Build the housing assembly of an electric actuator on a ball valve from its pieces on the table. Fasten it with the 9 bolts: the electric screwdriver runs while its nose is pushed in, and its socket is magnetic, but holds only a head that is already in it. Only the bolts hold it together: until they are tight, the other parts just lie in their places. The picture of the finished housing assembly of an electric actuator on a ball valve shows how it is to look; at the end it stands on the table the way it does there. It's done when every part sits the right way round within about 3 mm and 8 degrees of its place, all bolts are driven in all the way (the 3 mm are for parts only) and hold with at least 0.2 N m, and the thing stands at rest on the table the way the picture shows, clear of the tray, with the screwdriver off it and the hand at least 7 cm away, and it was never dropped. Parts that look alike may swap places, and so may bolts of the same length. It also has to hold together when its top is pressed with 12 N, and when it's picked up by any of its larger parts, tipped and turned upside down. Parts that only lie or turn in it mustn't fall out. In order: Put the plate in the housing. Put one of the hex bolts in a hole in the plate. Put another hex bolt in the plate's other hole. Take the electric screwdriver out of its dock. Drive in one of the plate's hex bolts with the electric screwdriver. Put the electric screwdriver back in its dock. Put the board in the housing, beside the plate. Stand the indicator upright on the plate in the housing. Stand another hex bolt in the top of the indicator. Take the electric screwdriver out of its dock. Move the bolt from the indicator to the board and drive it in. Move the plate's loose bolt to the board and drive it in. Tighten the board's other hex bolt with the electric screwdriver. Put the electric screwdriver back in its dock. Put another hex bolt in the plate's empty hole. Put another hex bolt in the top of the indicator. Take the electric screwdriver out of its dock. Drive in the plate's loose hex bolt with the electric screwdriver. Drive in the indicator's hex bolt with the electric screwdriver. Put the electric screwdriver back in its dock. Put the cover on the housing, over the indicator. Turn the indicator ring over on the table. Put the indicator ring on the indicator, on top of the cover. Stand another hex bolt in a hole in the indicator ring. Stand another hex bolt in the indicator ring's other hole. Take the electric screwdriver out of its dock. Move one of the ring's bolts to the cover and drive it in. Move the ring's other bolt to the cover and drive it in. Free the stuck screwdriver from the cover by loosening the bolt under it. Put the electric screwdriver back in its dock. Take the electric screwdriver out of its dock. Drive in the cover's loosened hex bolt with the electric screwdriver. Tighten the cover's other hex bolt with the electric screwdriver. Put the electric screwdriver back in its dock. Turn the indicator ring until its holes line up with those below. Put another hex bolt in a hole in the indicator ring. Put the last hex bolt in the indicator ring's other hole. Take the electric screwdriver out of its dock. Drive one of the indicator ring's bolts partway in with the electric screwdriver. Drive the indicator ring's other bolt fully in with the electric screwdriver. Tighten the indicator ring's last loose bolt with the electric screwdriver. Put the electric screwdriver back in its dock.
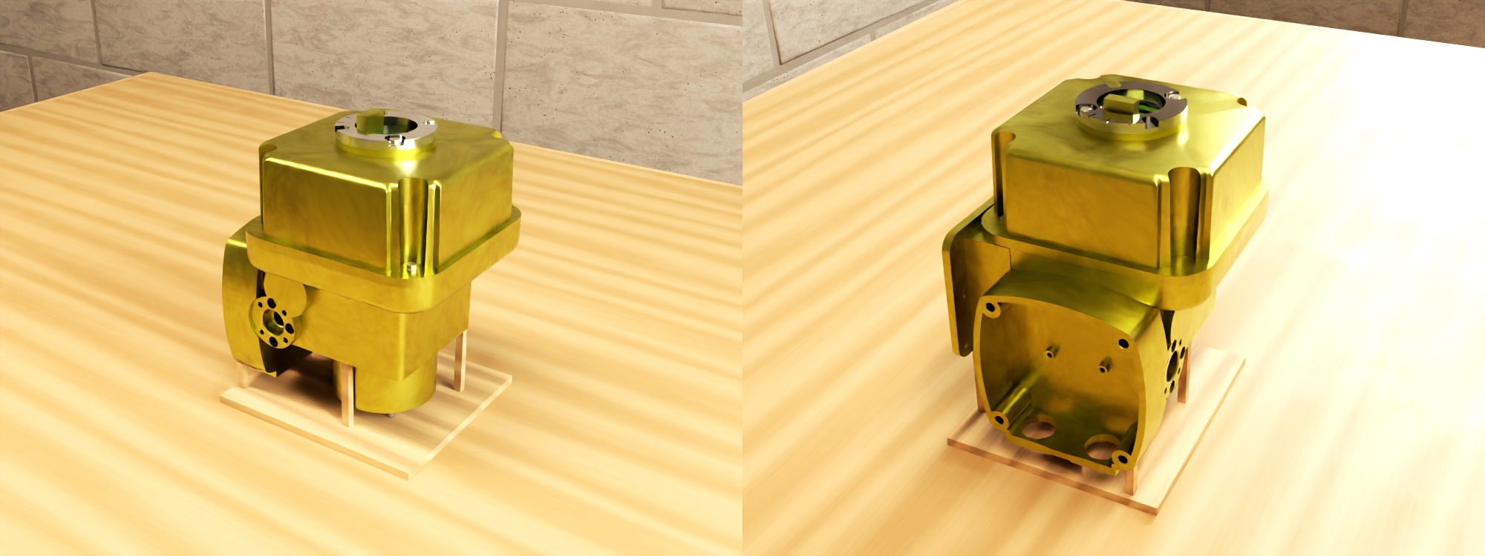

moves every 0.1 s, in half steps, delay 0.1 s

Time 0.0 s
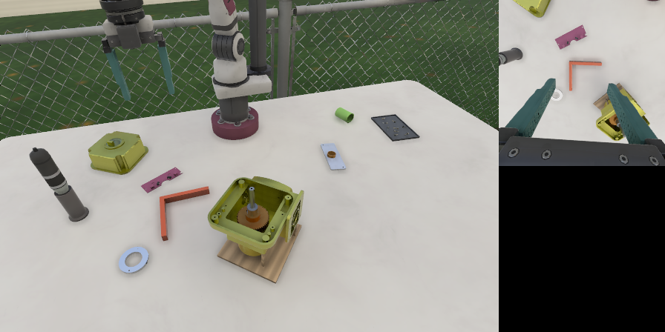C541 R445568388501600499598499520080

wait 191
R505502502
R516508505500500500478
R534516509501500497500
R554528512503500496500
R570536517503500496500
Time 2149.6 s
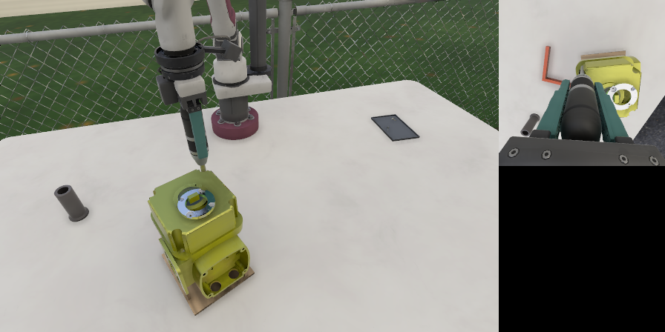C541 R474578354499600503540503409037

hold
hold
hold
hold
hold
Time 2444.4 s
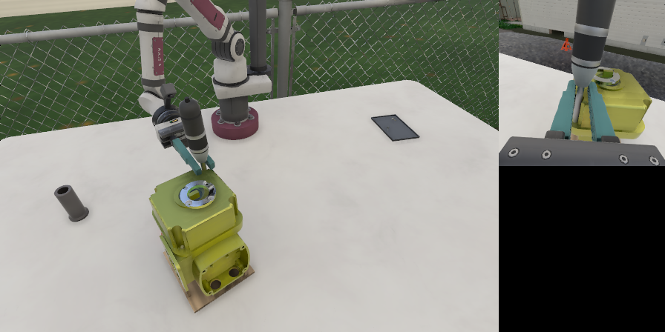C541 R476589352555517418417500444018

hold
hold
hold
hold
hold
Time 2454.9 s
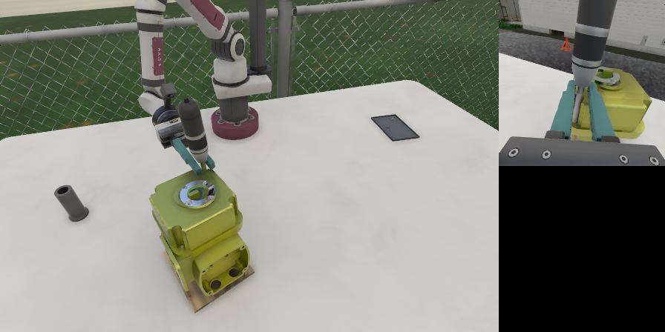C541 R476589352555517418417500444018

hold
hold
hold
hold
hold
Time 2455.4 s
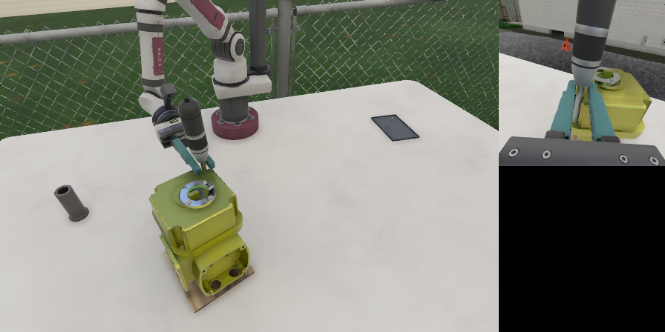C541 R476589352555517418417500444018

hold
hold
hold
hold
hold
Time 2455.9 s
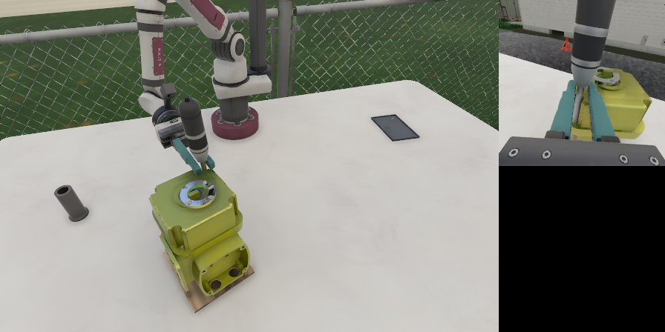C541 R476589352555517418417500444018

hold
hold
hold
hold
hold
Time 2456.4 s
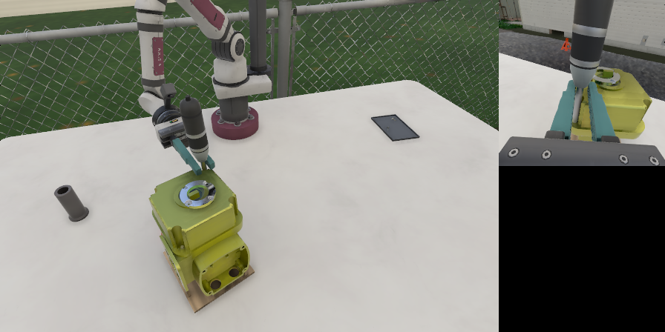C541 R476589352555517418417500444018

hold
hold
hold
hold
hold
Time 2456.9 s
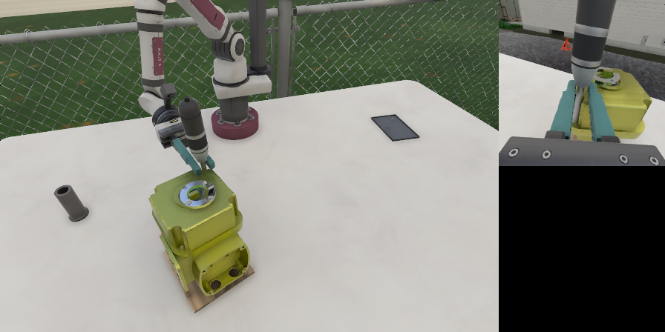C541 R476589352555517418417500444018

hold
hold
hold
hold
hold
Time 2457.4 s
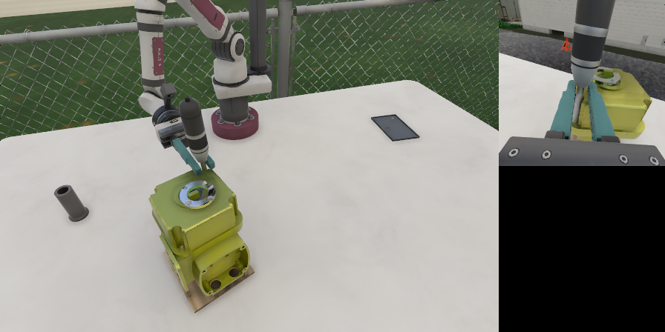C541 R476589352555517418417500444018

hold
hold
hold
hold
hold
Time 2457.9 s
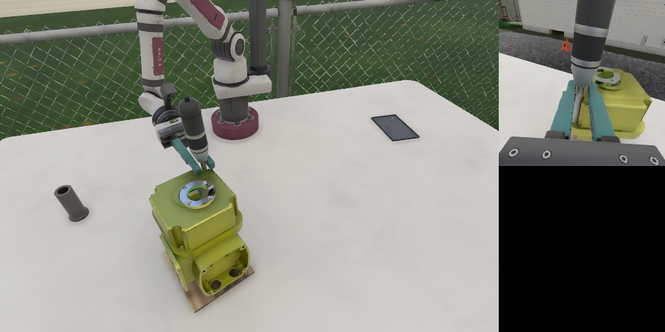C541 R476589352555517418417500444018

hold
hold
hold
hold
hold
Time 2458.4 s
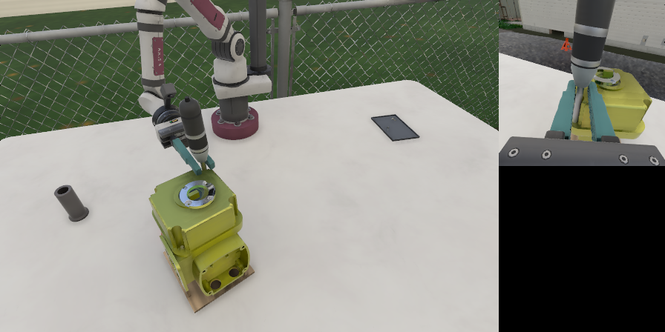C541 R476589352555517418417500444018

hold
hold
hold
hold
hold
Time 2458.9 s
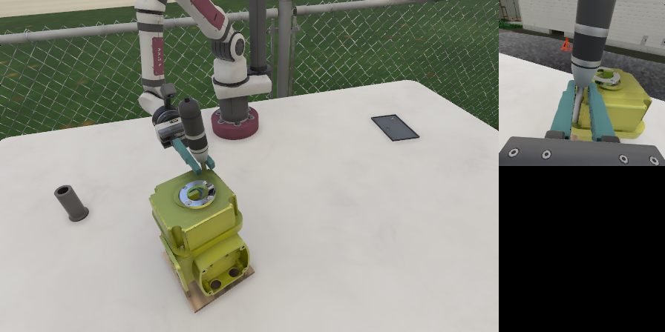C541 R476589352555517418417500444018

hold
hold
hold
hold
hold
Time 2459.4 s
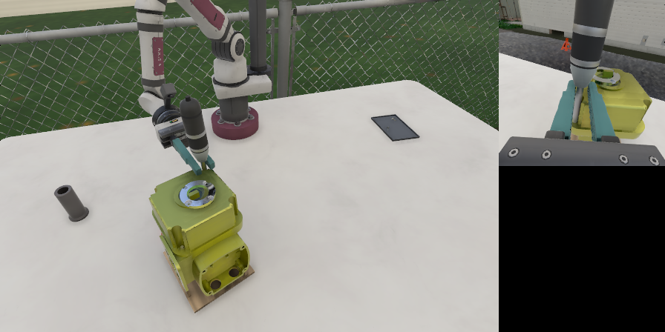C541 R476589352555517418417500444018

hold
hold
hold
hold
hold
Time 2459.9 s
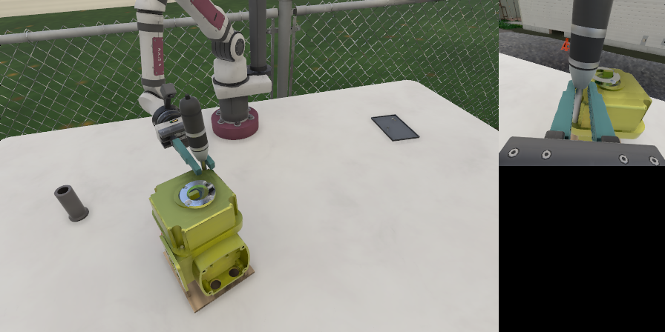C541 R476589352555517418417500444018

hold
hold
hold
hold
hold
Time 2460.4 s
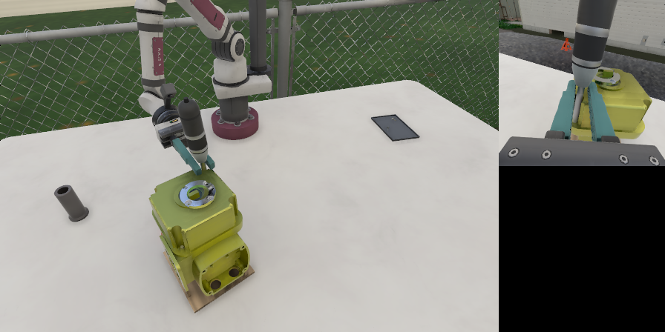C541 R476589352555517418417500444018

R500502500500506500500
R500502500500514500500
R500500500500518500500
R500500500500518500500
R500500500500514500500
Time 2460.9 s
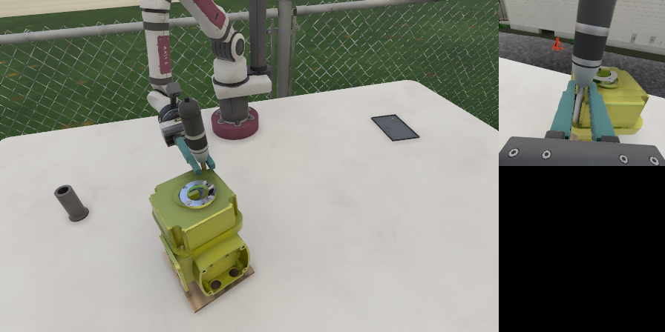C541 R476590352545517412411500454018

R500500500
hold
hold
hold
hold
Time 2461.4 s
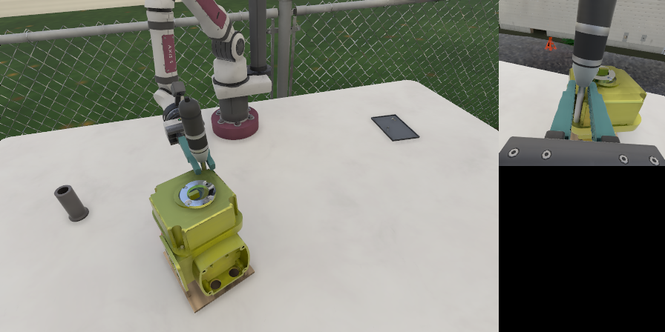C541 R476590352543517411410500457018

hold
hold
hold
R500500500500500500482
hold
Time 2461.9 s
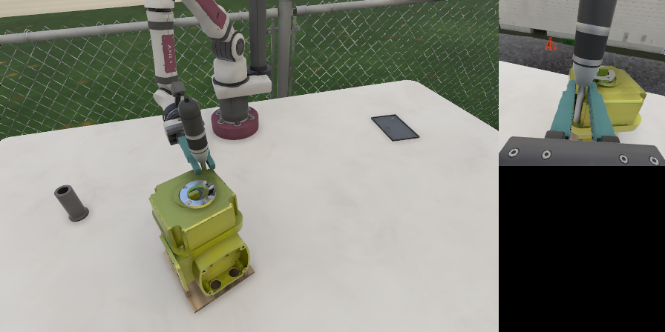C541 R476590352543517411410500457018

hold
hold
R497500499500500500500
hold
hold
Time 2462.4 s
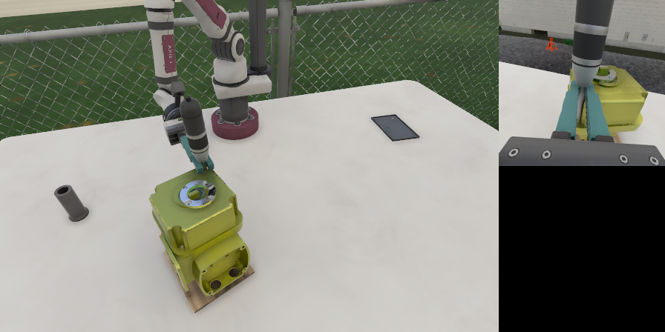C541 R476590352543517411410502457010

hold
hold
hold
hold
R499500498497492504500
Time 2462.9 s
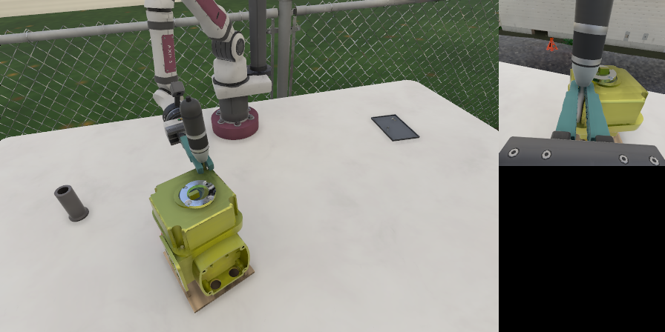C541 R476590352543517411410502456010

R502500499497484504500
R502498499499480503500
R504498498499480503500
R504498498496480502500
R505498497496478502500
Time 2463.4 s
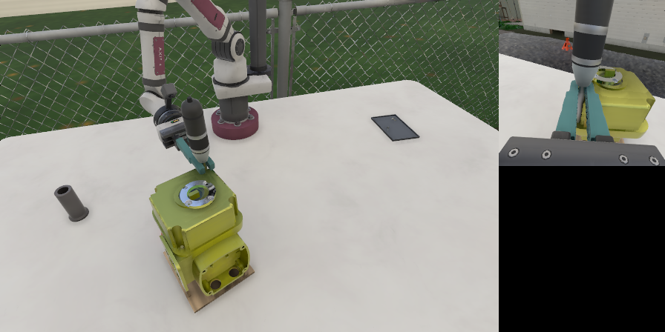C541 R477590352558517420419502441010

R505498497496478502500
R504498500496478502500
R504498500497478504500
R504498500497478504500
R506498499497478504500
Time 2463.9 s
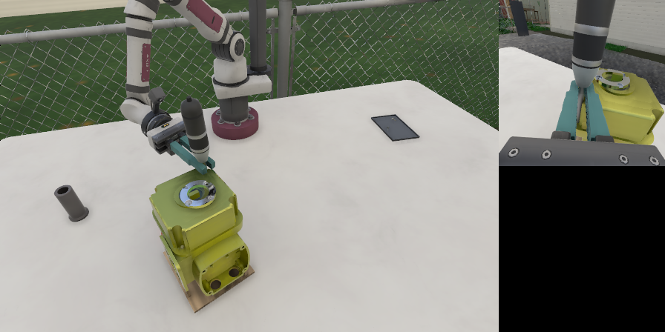C541 R478590353573517434433502426010

R504498500496478502500
R506498499496478502500
R506498499496480502500
R506500499496478502500
R504498500496478502500
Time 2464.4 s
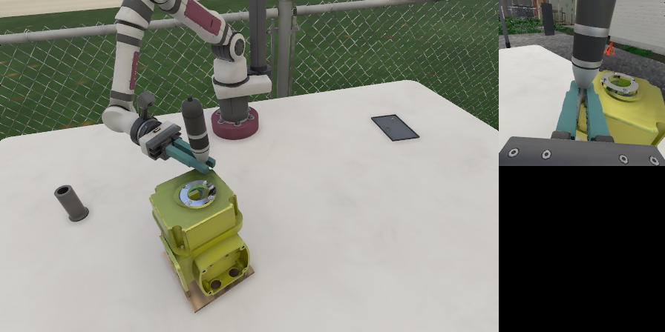C541 R478589353585517450449502414010

R505498502496478502500
R504498500496478502500
R504500500496478500500
R504500500496480500500
R504500500496488502500
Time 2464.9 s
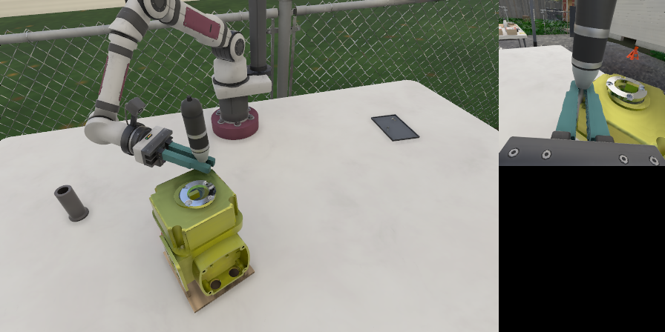C541 R479589354593516467467502406010

hold
R504500498
hold
hold
R504500498496500500500
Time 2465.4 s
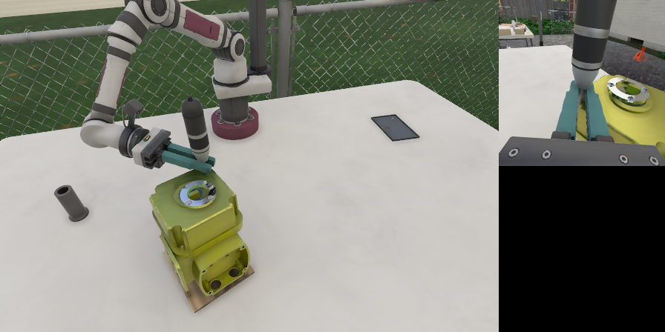C541 R479589354594517470469502405010

hold
hold
hold
hold
hold
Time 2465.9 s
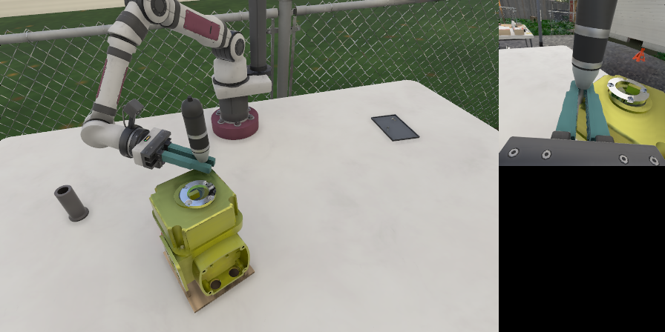C541 R479589354594517470469502405010

hold
hold
hold
hold
R502500499
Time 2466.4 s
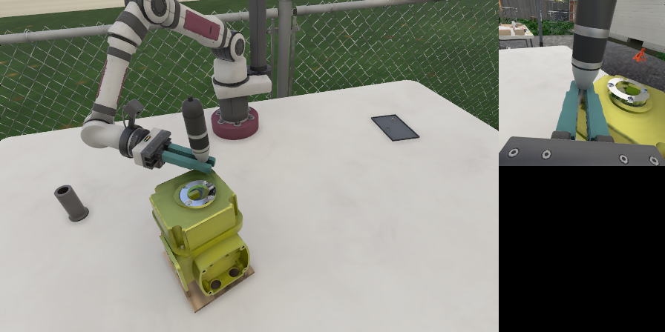C541 R479589354594516470469502405010

R500500500
hold
hold
hold
hold
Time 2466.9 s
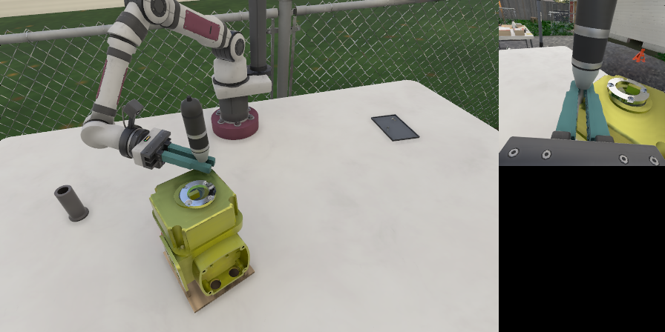C541 R479589354594516470469502405010

hold
hold
hold
hold
hold
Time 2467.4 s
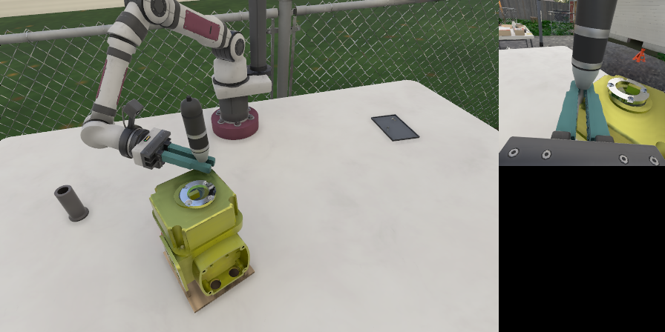C541 R479589354594516470469502405010

R500500500496500502514
R500500500496500502508
hold
hold
hold
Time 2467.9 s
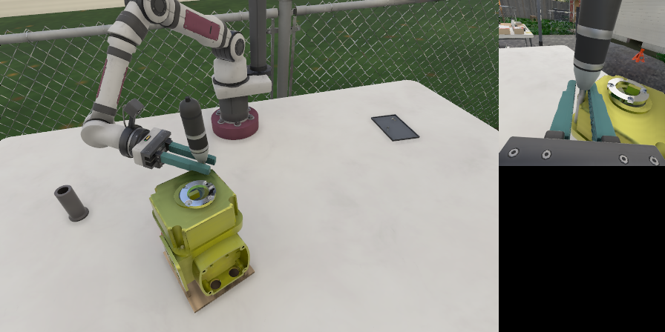C541 R479589354594517469469500405018

hold
hold
hold
hold
hold
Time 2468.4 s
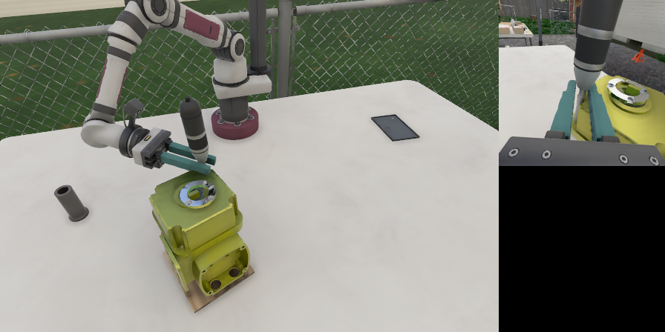C541 R479589354594517469469500405018

hold
hold
hold
hold
hold
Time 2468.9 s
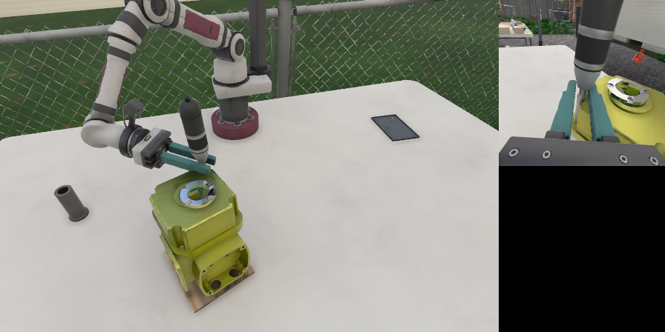C541 R479589354594517469469500405018

hold
hold
hold
hold
hold
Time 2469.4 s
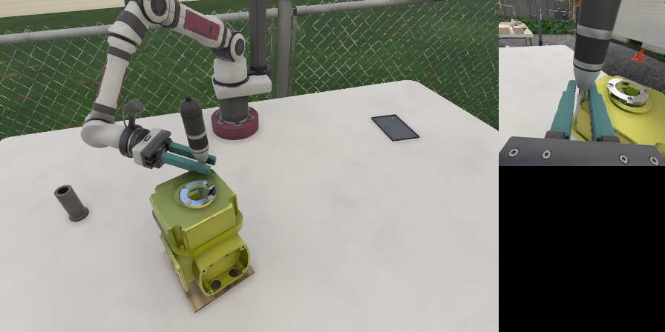C541 R479589354594517469469500405018

hold
hold
hold
hold
hold
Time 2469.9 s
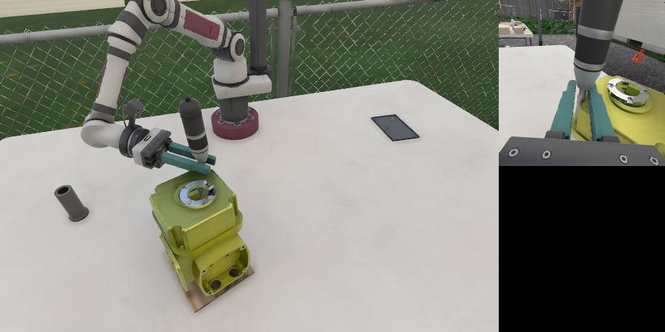C541 R479589354594517469469500405018

hold
hold
hold
hold
hold
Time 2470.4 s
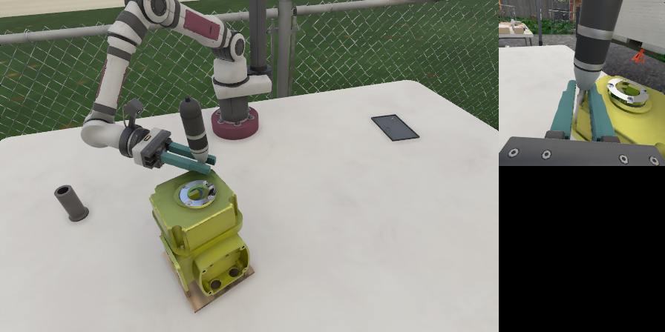C541 R479589354594517469469500405018

hold
hold
hold
hold
hold
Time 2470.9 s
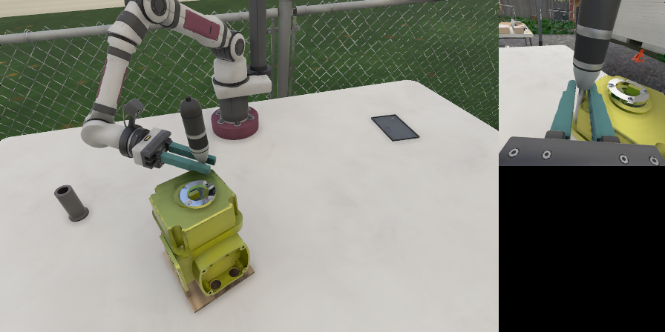C541 R479589354594517469469500405018

hold
hold
hold
hold
hold
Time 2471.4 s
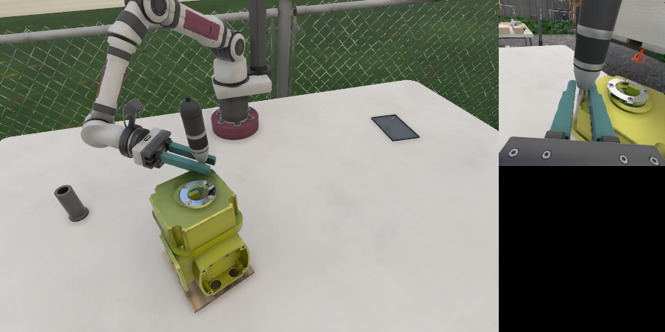C541 R479589354594517469469500405018

hold
hold
hold
hold
hold
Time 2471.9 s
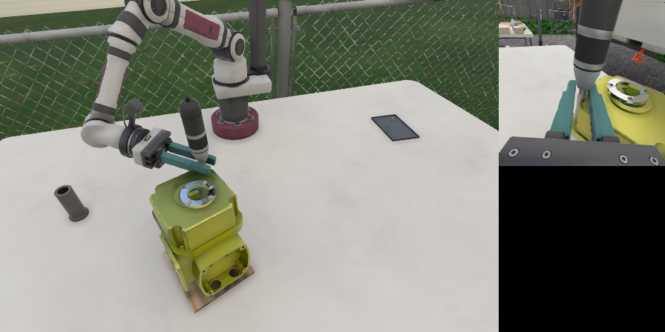C541 R479589354594517469469500405018

hold
hold
hold
hold
hold
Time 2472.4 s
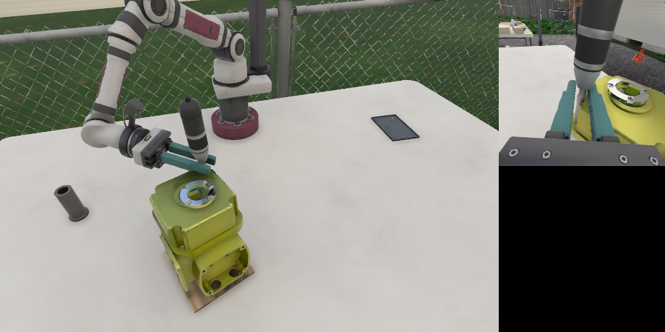C541 R479589354594517469469500405018

hold
hold
hold
hold
R499500498500512500500
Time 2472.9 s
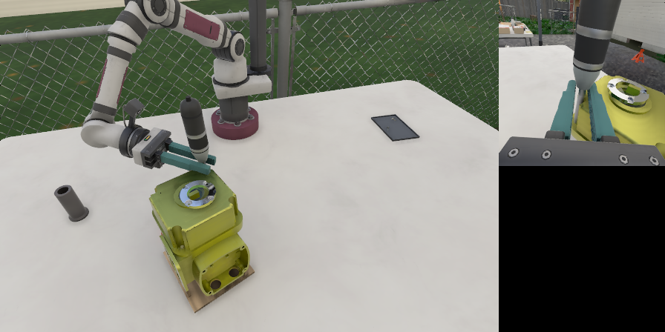C541 R479589354594517469469500405018

R497500495500528500500
R497500495500536500500
R497500495500536500500
R495500496500536500500
R494502497499536498500
